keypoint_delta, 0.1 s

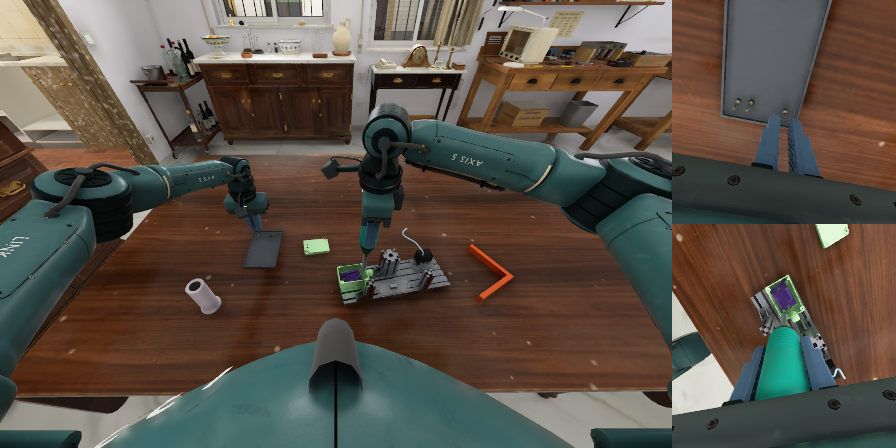R 70 339 313, -1 100 0, 10 0 100, 36. L -255 513 499, 1 100 0, -100 1 1, 11. Base. Head 0 45. Camera 556, 0 71 71, 100 0 0

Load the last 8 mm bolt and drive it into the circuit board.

R500497500504500535497500464 L500500500
